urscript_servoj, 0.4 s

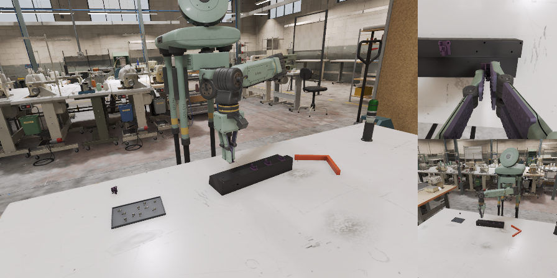R joints -29 107 92 93 73 87 -70, 735 -175 109, 0 -1 -100, 11 -99 1, 8. Torso joints 601. Base. Camera 1373 -503 429, -87 35 -34, 39 92 -6
servoj([-0.4998, 1.8686, 1.6100, 1.6235, 1.2697, 1.5132, -1.2171])
rq_move(239)
set_torso([0.601])
set_base([0.000, 0.000, 0.0000])

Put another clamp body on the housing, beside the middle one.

servoj([-0.5145, 1.8626, 1.6225, 1.6173, 1.2817, 1.5072, -1.2058])
rq_move(244)
